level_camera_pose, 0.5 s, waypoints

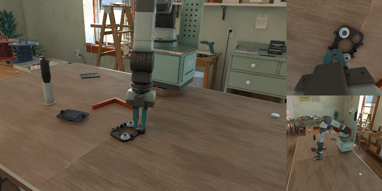R -2 383 688, -2 99 -10, -99 0 15, 19. Camera 414, 1 37 93, 100 -3 0
R500596422498599490401500515019

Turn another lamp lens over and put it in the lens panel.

R500597423499600491401500515015
